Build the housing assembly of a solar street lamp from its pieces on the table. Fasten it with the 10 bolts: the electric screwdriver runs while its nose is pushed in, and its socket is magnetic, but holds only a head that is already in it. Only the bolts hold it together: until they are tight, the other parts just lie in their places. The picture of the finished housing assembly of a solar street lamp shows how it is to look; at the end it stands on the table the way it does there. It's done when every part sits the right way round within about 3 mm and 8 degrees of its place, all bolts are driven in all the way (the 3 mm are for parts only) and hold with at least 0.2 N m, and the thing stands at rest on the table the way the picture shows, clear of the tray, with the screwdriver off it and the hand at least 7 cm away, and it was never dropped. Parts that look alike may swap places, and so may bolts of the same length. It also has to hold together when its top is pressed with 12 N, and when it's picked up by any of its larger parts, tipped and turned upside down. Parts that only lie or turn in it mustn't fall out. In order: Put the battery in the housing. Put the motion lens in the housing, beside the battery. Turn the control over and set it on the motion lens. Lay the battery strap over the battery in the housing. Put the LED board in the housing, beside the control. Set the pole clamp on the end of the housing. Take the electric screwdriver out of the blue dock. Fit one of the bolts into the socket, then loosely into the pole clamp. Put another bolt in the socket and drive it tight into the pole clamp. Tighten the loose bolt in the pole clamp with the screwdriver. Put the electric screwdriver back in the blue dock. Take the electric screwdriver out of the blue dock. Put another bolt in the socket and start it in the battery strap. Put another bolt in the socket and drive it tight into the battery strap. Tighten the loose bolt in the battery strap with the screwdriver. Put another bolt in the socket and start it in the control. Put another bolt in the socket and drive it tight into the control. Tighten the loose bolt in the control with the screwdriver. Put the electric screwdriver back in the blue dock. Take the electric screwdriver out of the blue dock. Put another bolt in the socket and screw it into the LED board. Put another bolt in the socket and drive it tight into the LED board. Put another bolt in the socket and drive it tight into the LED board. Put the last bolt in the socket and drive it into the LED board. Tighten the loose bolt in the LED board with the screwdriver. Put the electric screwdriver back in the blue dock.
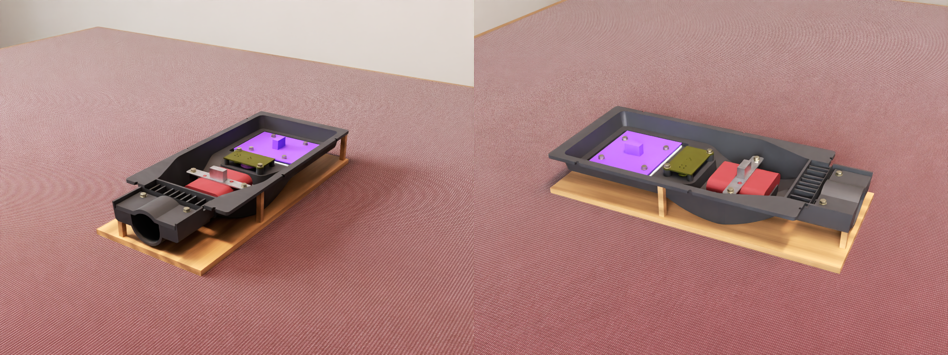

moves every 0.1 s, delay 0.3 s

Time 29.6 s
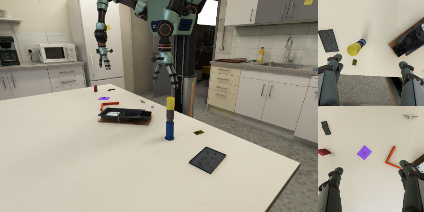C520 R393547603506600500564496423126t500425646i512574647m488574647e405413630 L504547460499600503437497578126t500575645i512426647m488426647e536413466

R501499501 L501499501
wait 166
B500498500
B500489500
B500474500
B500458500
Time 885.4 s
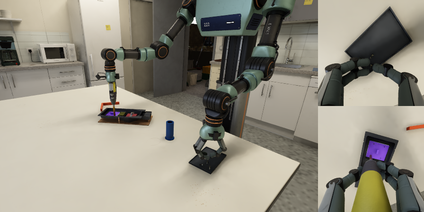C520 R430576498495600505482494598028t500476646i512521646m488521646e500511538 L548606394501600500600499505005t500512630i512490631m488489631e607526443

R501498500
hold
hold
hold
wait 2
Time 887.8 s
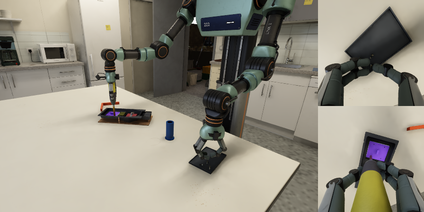C520 R430577498495600505482494598028t500476646i512521646m488521646e500511538 L548606394501600500600499505005t500512630i512490631m488489631e607526443

hold
hold
hold
hold
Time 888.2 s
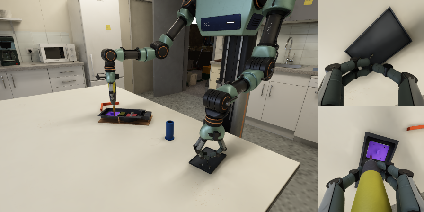C520 R430577498495600505483494598028t500476646i512521646m488521646e500511538 L548606394501600500600499505005t500512630i512490631m488489631e607526443

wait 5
R502502501
hold
hold
hold
R502502501
hold
hold
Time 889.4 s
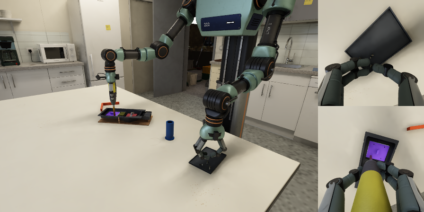C520 R430577498495600505483494598028t500476646i512521646m488521646e500511538 L548606394501600500600499505005t500512630i512490631m488489631e607526443

hold
hold
hold
Ri500481493
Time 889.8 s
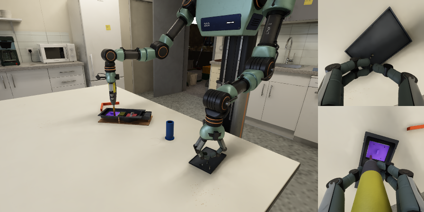C520 R430577498495600505483494598028t500476646i512521646m488521646e500511538 L548606394501600500600499505005t500512630i512490631m488489631e607526443

hold
hold
hold
hold
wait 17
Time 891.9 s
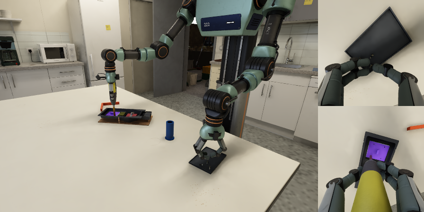C520 R430577498495600505483494598028t500476646i512521646m488521646e500511538 L548606394501600500600499505005t500512630i512490631m488489631e607526443

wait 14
R501501504497500499500 L501505501498502502500
R500500508494500499500t500525490 L500512501496505503500
R499500514490500498500 L501515502494506504500
R498501519486500498500 L500514502494506504500
R497503522483500497500 L501513502496504503500
R498504523481500497500 L501511501498502502500
